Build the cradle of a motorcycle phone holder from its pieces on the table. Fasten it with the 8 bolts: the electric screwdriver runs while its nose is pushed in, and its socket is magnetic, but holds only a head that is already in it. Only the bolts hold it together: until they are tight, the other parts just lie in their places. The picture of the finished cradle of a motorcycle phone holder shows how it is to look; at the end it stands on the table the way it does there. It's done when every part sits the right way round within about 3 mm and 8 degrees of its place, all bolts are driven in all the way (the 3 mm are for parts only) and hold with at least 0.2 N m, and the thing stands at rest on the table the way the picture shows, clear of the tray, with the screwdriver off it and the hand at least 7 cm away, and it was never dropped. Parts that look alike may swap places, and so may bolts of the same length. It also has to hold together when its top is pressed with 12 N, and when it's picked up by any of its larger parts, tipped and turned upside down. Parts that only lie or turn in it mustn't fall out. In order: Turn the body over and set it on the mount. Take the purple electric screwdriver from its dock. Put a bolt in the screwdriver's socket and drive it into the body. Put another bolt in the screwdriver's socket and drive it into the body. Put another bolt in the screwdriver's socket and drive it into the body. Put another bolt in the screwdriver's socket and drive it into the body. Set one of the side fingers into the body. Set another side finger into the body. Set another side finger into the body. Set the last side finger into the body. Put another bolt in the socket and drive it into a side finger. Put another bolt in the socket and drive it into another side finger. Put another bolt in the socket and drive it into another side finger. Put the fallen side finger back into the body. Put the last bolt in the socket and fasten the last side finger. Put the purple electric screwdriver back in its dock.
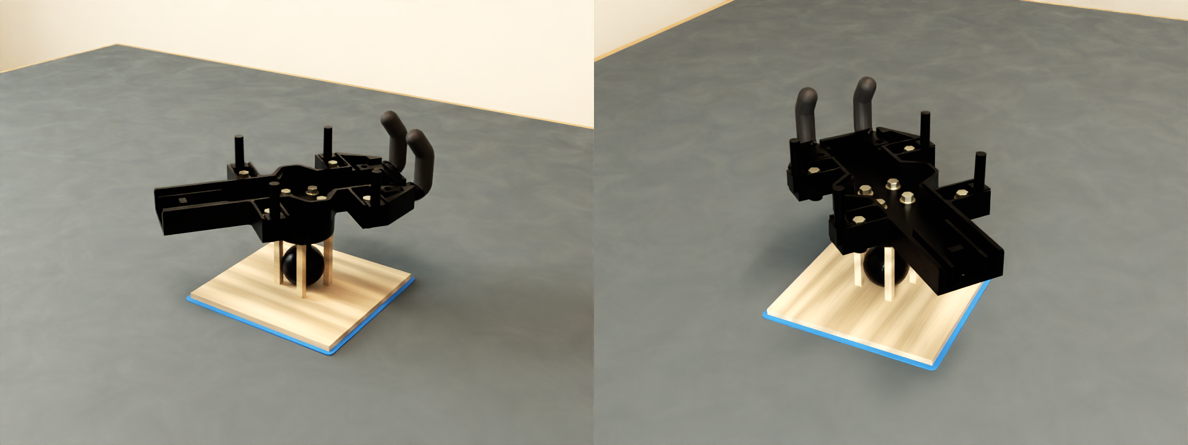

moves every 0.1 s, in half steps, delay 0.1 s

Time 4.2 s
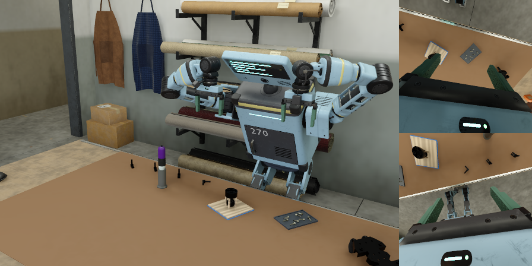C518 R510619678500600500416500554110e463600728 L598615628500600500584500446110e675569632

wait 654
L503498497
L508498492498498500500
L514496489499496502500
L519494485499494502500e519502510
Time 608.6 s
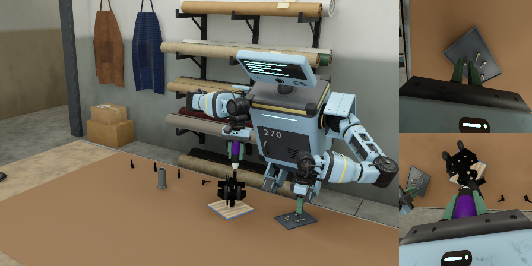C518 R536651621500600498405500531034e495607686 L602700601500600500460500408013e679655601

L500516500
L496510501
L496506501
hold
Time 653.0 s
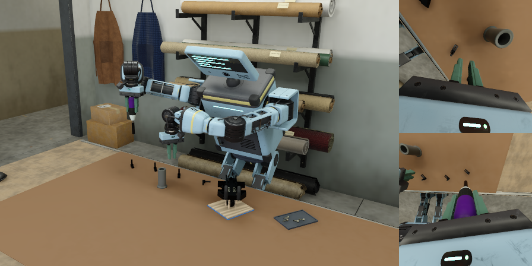C518 R413631725500600498405500531034e412610796 L465679690500600500407500463015e536631662

B500460500
B500461500
B499462500
B499462500
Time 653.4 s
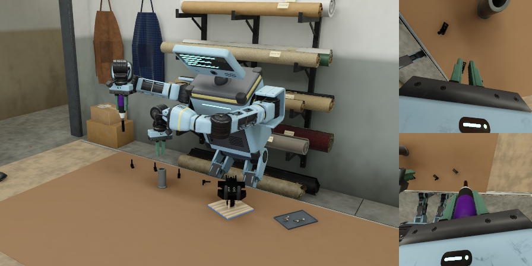C518 R398631735500600498405500531034e398610805 L450679700500600500407500463015e521631671

B500463500
B500464500
B500466500
B500468500
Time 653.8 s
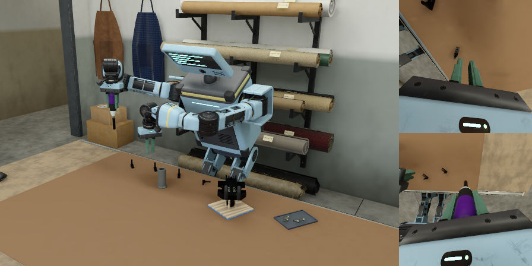C518 R385631744500600498405501531034e384610814 L436679709500600500407500463015e508631680

B500469500
B500470500
B500472500
B500474500
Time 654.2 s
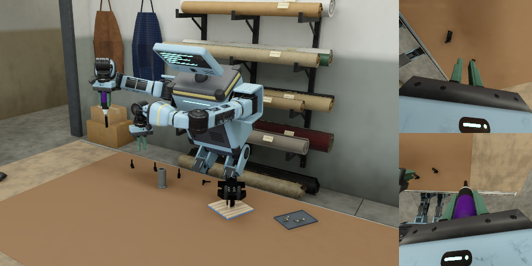C518 R373631751500600498405500531034e373610822 L425679716500600500407500463015e496631687

B500476500
B500478500
B500481500
B500483500
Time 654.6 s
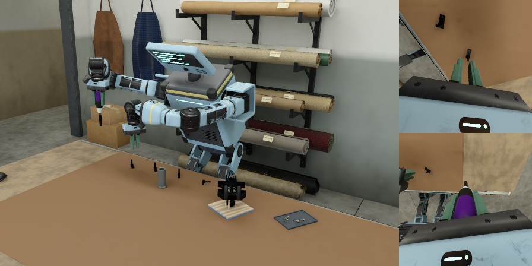C518 R364631757500600498405501531034e364610827 L416679722500600500407500463015e487631693

B500485500
B500487500
B500490500
B500493500
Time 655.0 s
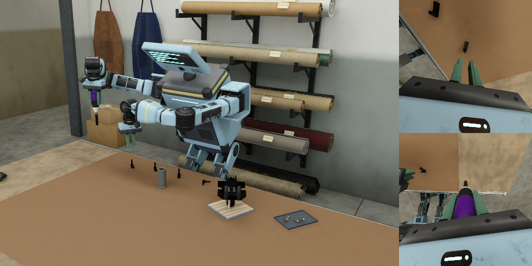C518 R359631761500600498405501531034e358610831 L410679725500600500407500463015e482631697

B500495500
hold
hold
hold
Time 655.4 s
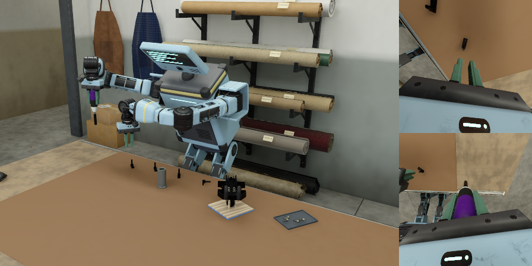C518 R357631762500600498405501531034e356610832 L408679727500600500407500463015e480631698

hold
hold
hold
hold
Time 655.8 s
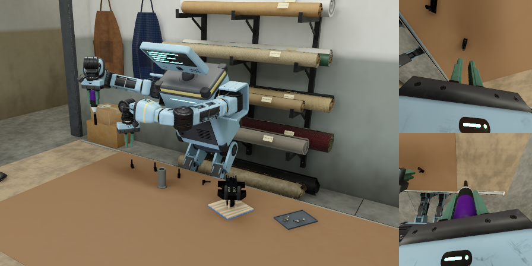C518 R357631762500600498405500531034e356610832 L409679727500600500407500463015e480631698

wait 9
L500502500
L506520499
L511542495
L515550493
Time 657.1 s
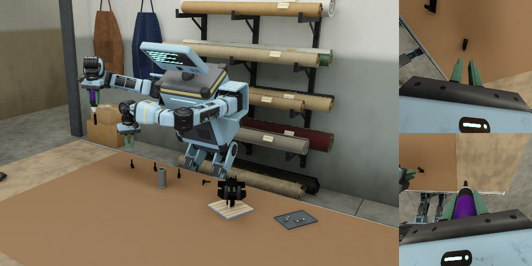C518 R357631762500600498405500531034e356610832 L409682727500600500407500463015e480632698

L513546493
L509530496
hold
hold
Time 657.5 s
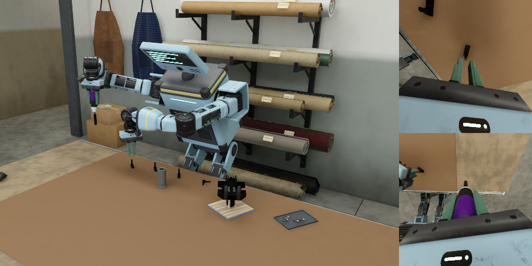C518 R357631762500600498405500531034e356610832 L412690725500600500407500463015e483638696

hold
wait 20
L500506500
L499524502
L499538504500502500500
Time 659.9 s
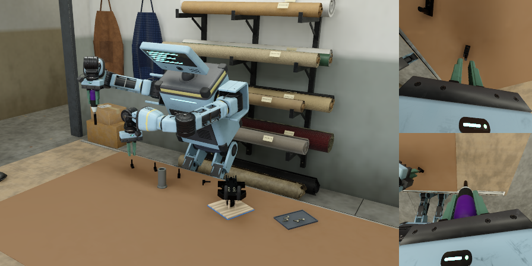C518 R357631762500600498405500531034e356610832 L412691725500600500407500463015e483638696

L499538502
L498532499
L500528500
L500522500
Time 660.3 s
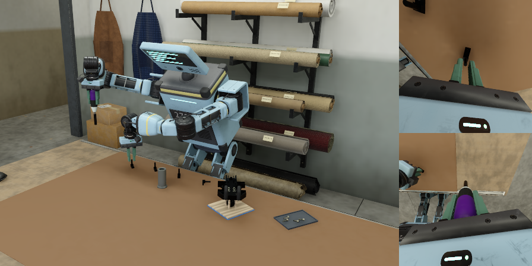C518 R357631762500600498405500531034e356610832 L411699726500600500407500464015e483642697

L500512500
L500506500
L500502500500502500500
hold
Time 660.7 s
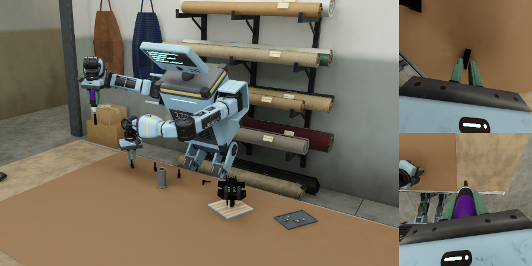C518 R357631762500600498405500531034e356610832 L411701726500600500407500464015e483644698

hold
L500500500500500500485
hold
hold
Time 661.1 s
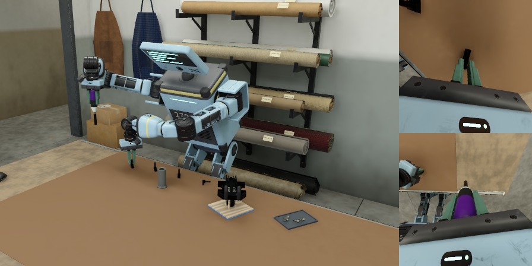C518 R357631762500600498405500531034e356610832 L411701726500600500407500464007e483644698

hold
hold
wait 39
L502484500
L505460497e503474487
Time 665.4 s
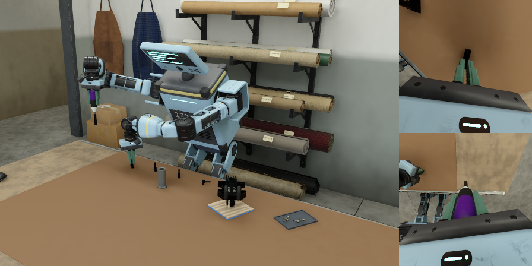C518 R357631762500600498405500531034e356610832 L411701726500600500407500464007e483644698

L521448483500494500500
L541450464500486500500
L560460447500482500500
L572470436500478500500
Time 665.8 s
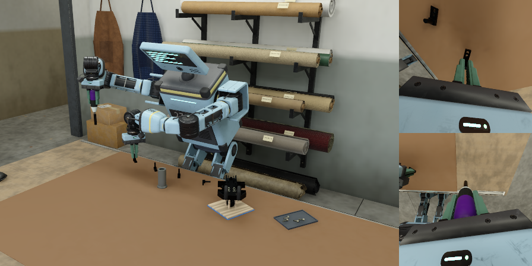C518 R357631762500600498405501531034e356611832 L417691720500600499409499458007e487639692

L576478431502476500500
L576482429501476498500e580492447
L578486431500476498500
L581486432500476498500
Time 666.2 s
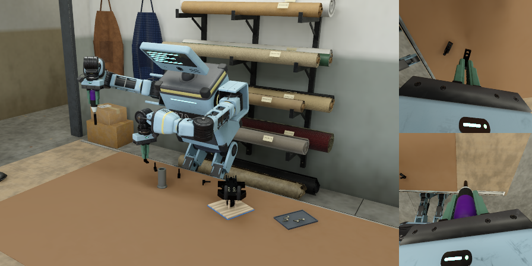C518 R357631762500600498405501531034e356611832 L434686705500600500418500443007e504638679

L581488432500476500500
L578488431500476500500
L576488429500476498500
L576484429500476498500e586484482
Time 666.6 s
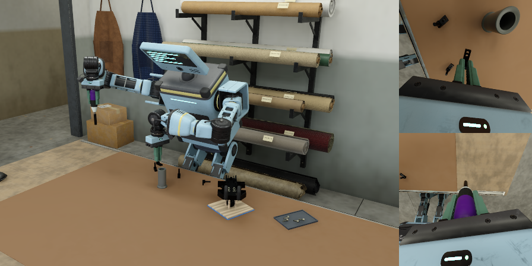C518 R357631762500600498405501531034e356611832 L451683691500600500430499429007e523637671

L578484431500476500500
L580484430500476500500
L580486430500476500500
L576484429500476500500
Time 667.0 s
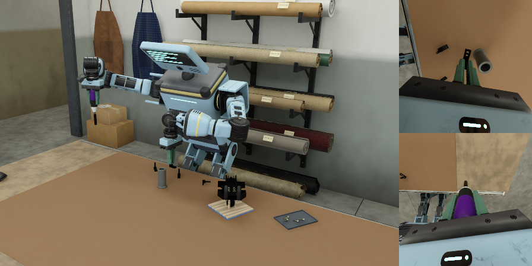C518 R357631762500600498405501531034e356610832 L468680675500600499444499417007e543635669

L576484429501476498500
L580480428500476498500e574480508
L581480426500476500500
L579482426500476500500
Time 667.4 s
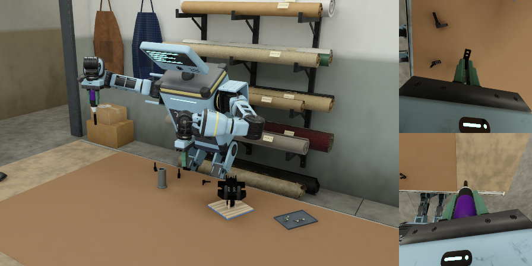C518 R357631762500600498405501531034e356610832 L486676660500600500460500408007e559632670

L578484429500476498500
L578486431500476498500
L578486431498476500500
L580484430498476500500e542484515
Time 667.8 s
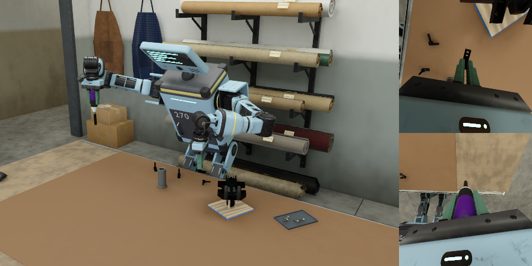C518 R357631762500600498405501531034e356610832 L503673644501600500477500403007e572629673

L577484435500478500500
L571488443500480500500
L550504458500484498500
L524524480
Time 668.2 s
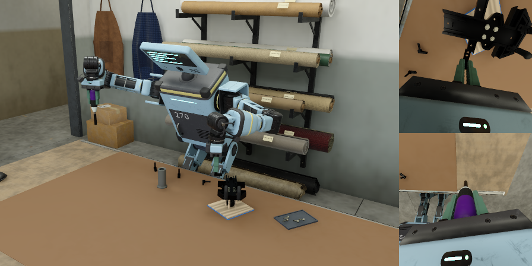C518 R357631762500600498405500531034e356611832 L519670631500600500493500400007e580627676

L507526494
L501512498498500500500
hold
hold
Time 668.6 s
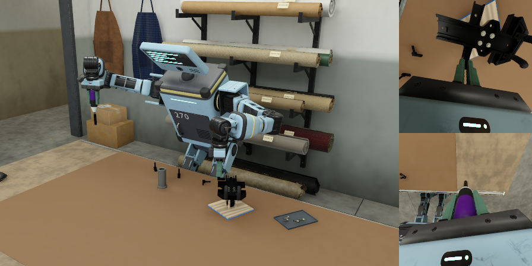C518 R357631762500600498405500531034e356611832 L521674629501600500495500400007e581628676

hold
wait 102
L500504500
L500506500
L502508500
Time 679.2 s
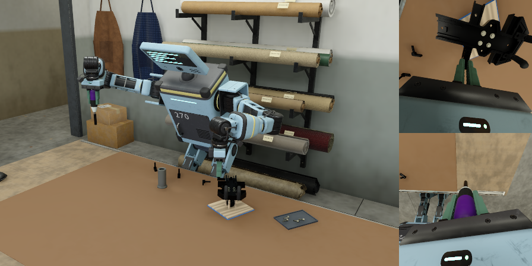C518 R357631762500600498405500531034e356611832 L521674630501600500495500400007e581628677

L502510500
L500510500
L498510500
L500510500
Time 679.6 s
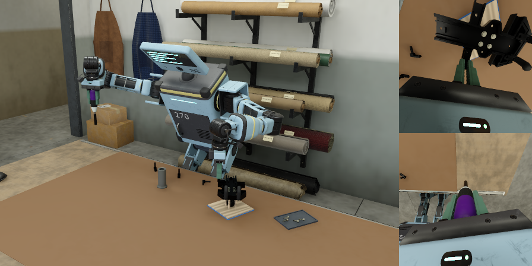C518 R357631762500600498405500531034e356611832 L521676629501600499495499400007e581629677

L502510500
L502510500
L500510500
L500510500
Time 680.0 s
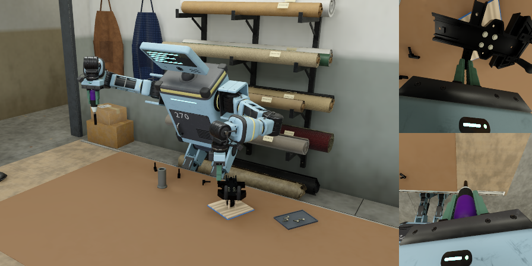C518 R357631762500600498405500531034e356611832 L521678629501600500495500400007e581630677

L500508500
L500506502
hold
hold
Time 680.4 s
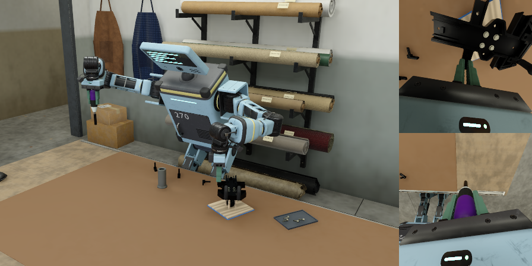C518 R357631762500600498405500531034e356611832 L521680630501600499495499400007e581630677

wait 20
L500502500500500500514
L500502500500500500506
hold
hold
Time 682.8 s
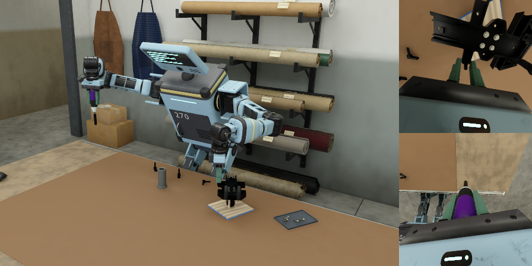C518 R357631762500600498405500531034e356611832 L521680630501600499495499400015e581630677

hold
hold
L500490500
L502470500
L498454511501498506505
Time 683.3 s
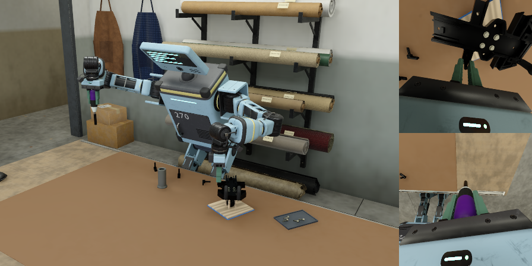C518 R357631762500600498405500531034e356611832 L521679630501600499495499400013e581630677

L494452538502498516500
L492464565500498529500e561484535
L493480584500498537500
L493492596501496541500
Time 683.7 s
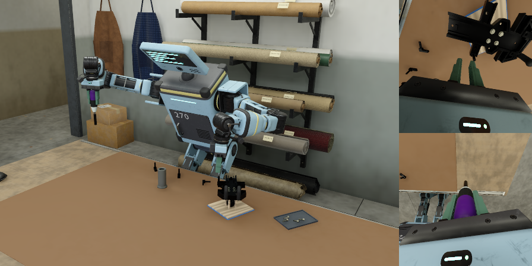C518 R357631762500600498405501531034e356610832 L519670637489599499496499400018e588627681

L493500602504496544500
L490504601504498544500
L491514594504498542503
L493532586503498538500
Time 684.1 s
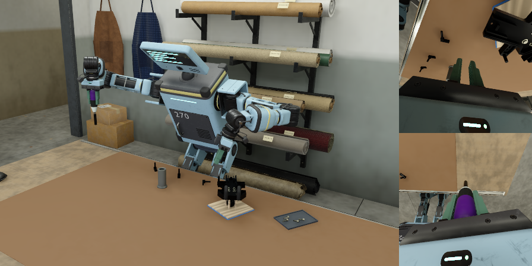C518 R357631762500600498405501531034e356610832 L518670658459591500499499400018e607623696

L493556569501500531497e540484558
L494574555501500524500
L495582542503500520500
L499576531501500514500
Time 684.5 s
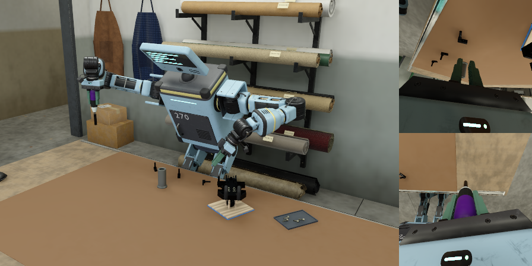C518 R357631762500600498405501531034e356611832 L516681674440580500500500400015e615620709

L500560525500500510500
L500536516499500506500
L502516508
hold
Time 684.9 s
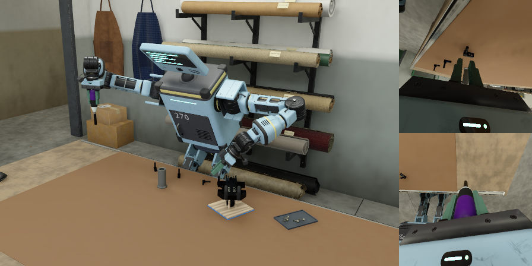C518 R357631762500600498405500531034e356611832 L515693679433574500500500400015e616620709

hold
hold
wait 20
L498508500
L492522500500500502500
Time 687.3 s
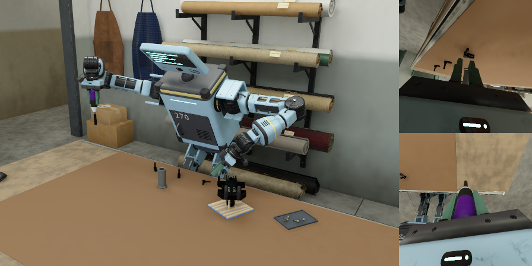C518 R357631762500600498405500531034e356611832 L516694679433574500500500400015e616620709

L485532499
L483534498
L485532499499500502500
L485524499
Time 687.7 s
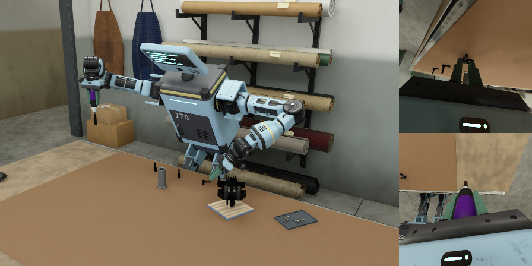C518 R357631762500600498405500531034e356611832 L512701679432574500500500400015e613623705

L488516501
L492508500
L496504499
hold
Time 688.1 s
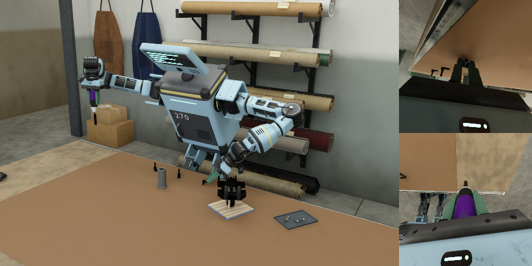C518 R357631762500600498405500531034e356611832 L510704679432573500500500400015e611626702

hold
L500500500500500500485
hold
hold
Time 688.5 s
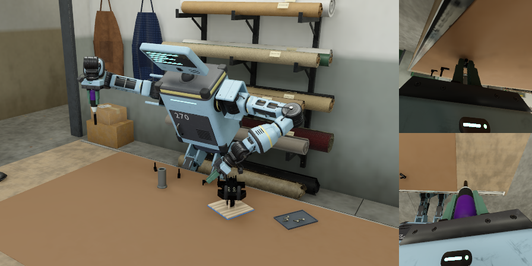C518 R357631762500600498405500531034e356611832 L510704679432573500500500400007e611627702

hold
hold
hold
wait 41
L500488500
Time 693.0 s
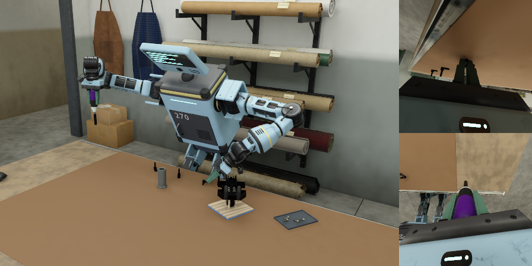C518 R357631762500600498405500531034e356611832 L510704679432573500500500400007e611627702

L500466500
L503444495495502497500
L509428488486508493500
L519422475473516488500
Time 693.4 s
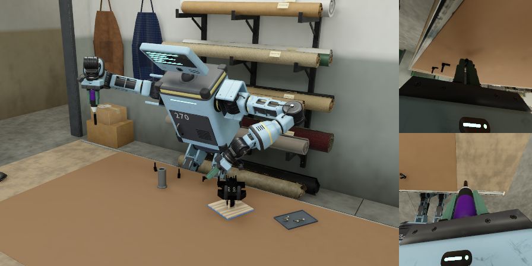C518 R357631762500600498405500531034e356611832 L510697678432574499500498400007e613624704

L528418461459522483500
L536426451451528476500
L539442446447532473500
L539462446446534469500
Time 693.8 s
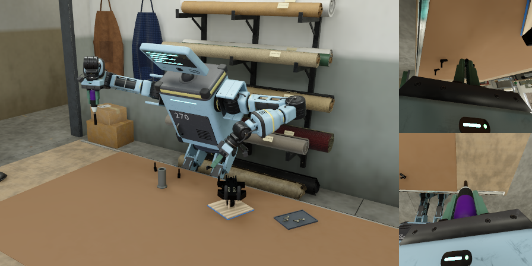C518 R357631762500600498405500531034e356611832 L516680671441580488482472406007e616618710

L540478443447536467500
L540488443449536465500e502504501
L543492445450534462500
L543492445454534459500
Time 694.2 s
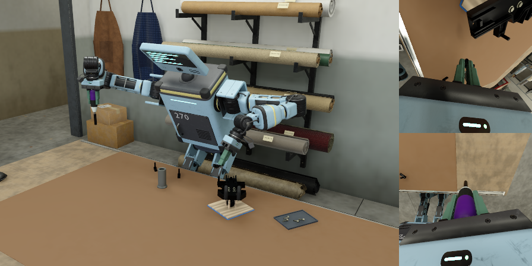C518 R357631762500600498405500531034e356611832 L525674659456584469449448432007e617617711

L543494447457534457500
L540490443457534455500
L540488443458534452500
L542488443460532450500
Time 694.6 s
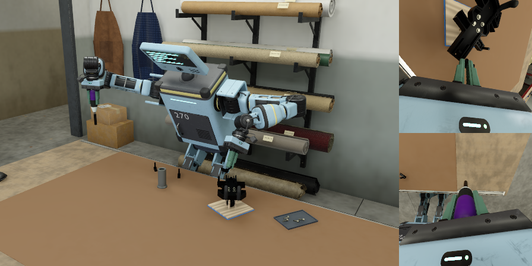C518 R357631762500600498405500531034e356611832 L534672646472582450418452467007e616617711

L546486440462530449500
L544488443466526448500
L539490448468520452500
L530502460477514464500
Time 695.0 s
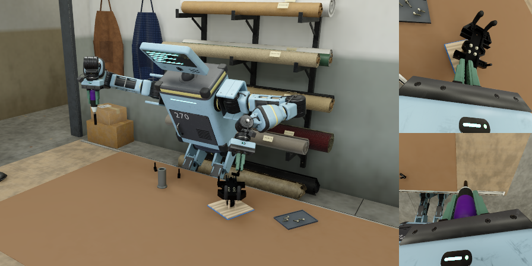C518 R357631762500600498405500531034e356611832 L543670634489573433401483498007e616617709

L514520480490506482500
L505524495497502495500
hold
L500504502
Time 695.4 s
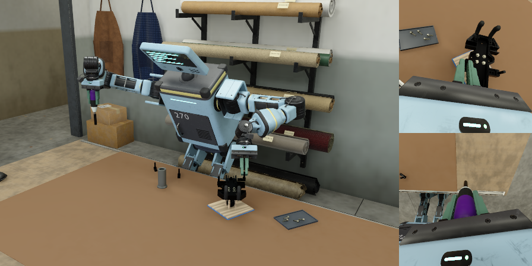C518 R357631762500600498405500531034e356611832 L547672628496567426400500505007e615618707

hold
hold
hold
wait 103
L501504498
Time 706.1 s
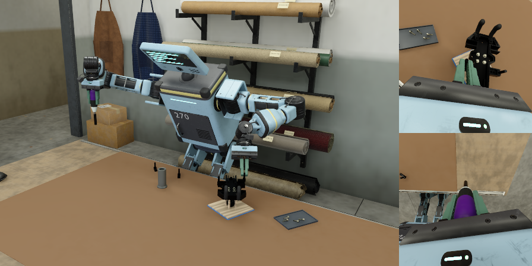C518 R357631762500600498405500531034e356611832 L547673629496567426400500506007e615618707

L501508496
L501510498
L500508500
L500510500
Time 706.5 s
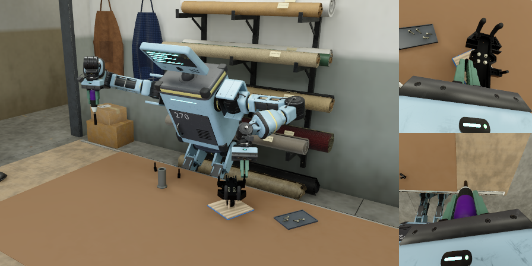C518 R357631762500600498405500531034e356611832 L548675628496567426400500505007e614619707

L500512500
L500512502
L502512501
L502512500
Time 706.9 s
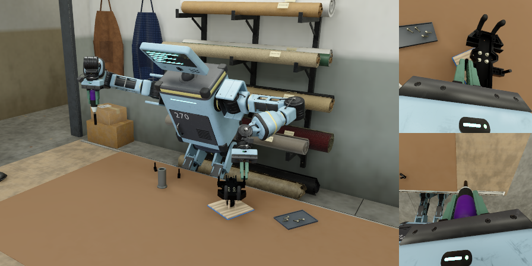C518 R357631762500600498405500531034e356611832 L548677628496567426400500505007e614619706

L500508500
L500504500
hold
L500502500500500500500
hold
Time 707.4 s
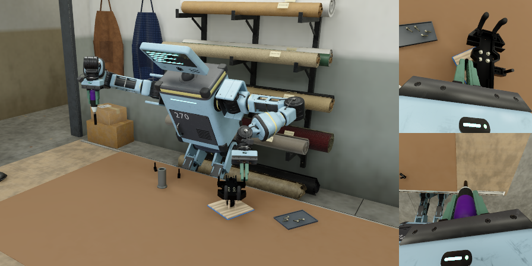C518 R357631762500600498405500531034e356611832 L548678628496566425400500505007e614619706

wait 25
L500502500500500500515
L500502500500500500507
hold
hold
